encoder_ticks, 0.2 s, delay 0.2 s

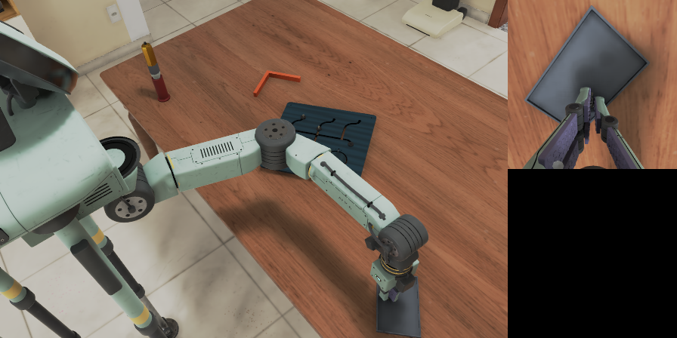R joints 12 88 88 80 -88 -91 6, 599 -468 27, 0 0 -100, -99 12 0, 4. Torso joints 617. Base. Camera 178 -699 1014, 31 57 -76, 80 -58 -11
2181,3052,3053,2955,1047,1010,2113,4,617,0,0,2048

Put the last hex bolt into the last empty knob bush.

2185,3050,3054,2943,1049,1012,2120,7,617,0,0,2048
